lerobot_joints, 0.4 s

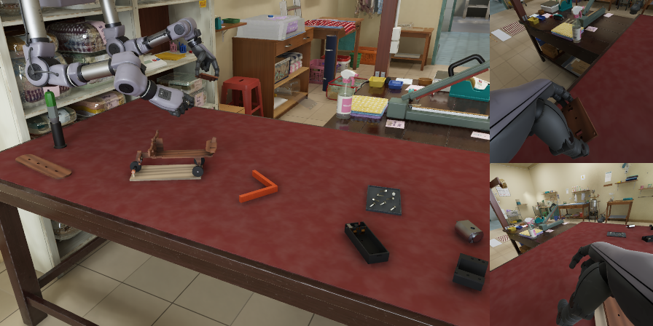R joints 4 13 99 52 -62 6, 513 -201 952, -2 66 -75, 100 7 4, 40, tips 16 9 117, 24 83 118, 5 44 74, -11 40 66, -27 38 59. L joints 2 0 110 0 -86 57, 469 248 960, 5 -50 -86, -66 -67 35, 77, tips 15 -2 125, 25 -93 126, 5 -93 125, -12 -43 56, -28 -40 51. Torso joints 593. Base. Camera 1031 -1482 1391, -20 88 -43, 98 22 -1
{"right_j1.pos": 4.2, "right_j2.pos": 13.4, "right_j3.pos": 98.8, "right_j4.pos": 51.8, "right_j5.pos": -62.3, "right_j6.pos": 6.5, "right_grip.pos": 41, "right_thumb_x.pos": 15.5, "right_thumb_y.pos": 9.0, "right_thumb_z.pos": 117.1, "right_index_x.pos": 24.0, "right_index_y.pos": 83.2, "right_index_z.pos": 118.0, "right_middle_x.pos": 5.0, "right_middle_y.pos": 43.9, "right_middle_z.pos": 73.8, "right_ring_x.pos": -11.3, "right_ring_y.pos": 40.4, "right_ring_z.pos": 65.9, "right_little_x.pos": -27.1, "right_little_y.pos": 37.7, "right_little_z.pos": 59.3, "left_j1.pos": 1.9, "left_j2.pos": -0.1, "left_j3.pos": 110.2, "left_j4.pos": 0.0, "left_j5.pos": -86.1, "left_j6.pos": 56.7, "left_grip.pos": 80, "left_thumb_x.pos": 15.1, "left_thumb_y.pos": -1.6, "left_thumb_z.pos": 124.5, "left_index_x.pos": 24.7, "left_index_y.pos": -93.2, "left_index_z.pos": 125.6, "left_middle_x.pos": 5.0, "left_middle_y.pos": -93.4, "left_middle_z.pos": 125.2, "left_ring_x.pos": -11.8, "left_ring_y.pos": -42.9, "left_ring_z.pos": 55.9, "left_little_x.pos": -27.8, "left_little_y.pos": -40.3, "left_little_z.pos": 50.5, "t1.pos": 592.5, "forward.pos": 0.0, "left.pos": 0.0, "turn_left.pos": 0.0}

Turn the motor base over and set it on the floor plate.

{"right_j1.pos": 6.6, "right_j2.pos": 13.4, "right_j3.pos": 96.1, "right_j4.pos": 24.9, "right_j5.pos": -63.1, "right_j6.pos": 21.3, "right_grip.pos": 41, "right_thumb_x.pos": 15.6, "right_thumb_y.pos": 8.7, "right_thumb_z.pos": 117.2, "right_index_x.pos": 23.8, "right_index_y.pos": 82.9, "right_index_z.pos": 118.0, "right_middle_x.pos": 5.0, "right_middle_y.pos": 44.0, "right_middle_z.pos": 73.6, "right_ring_x.pos": -11.5, "right_ring_y.pos": 40.3, "right_ring_z.pos": 65.4, "right_little_x.pos": -27.1, "right_little_y.pos": 37.6, "right_little_z.pos": 59.2, "left_j1.pos": 4.9, "left_j2.pos": -3.2, "left_j3.pos": 101.4, "left_j4.pos": -25.1, "left_j5.pos": -80.2, "left_j6.pos": 43.5, "left_grip.pos": 64, "left_thumb_x.pos": 16.6, "left_thumb_y.pos": -27.6, "left_thumb_z.pos": 123.6, "left_index_x.pos": 23.7, "left_index_y.pos": -79.4, "left_index_z.pos": 126.3, "left_middle_x.pos": 5.0, "left_middle_y.pos": -82.0, "left_middle_z.pos": 124.3, "left_ring_x.pos": -11.7, "left_ring_y.pos": -42.8, "left_ring_z.pos": 56.1, "left_little_x.pos": -27.5, "left_little_y.pos": -39.9, "left_little_z.pos": 50.8, "t1.pos": 592.5, "forward.pos": 0.0, "left.pos": 0.0, "turn_left.pos": 0.0}
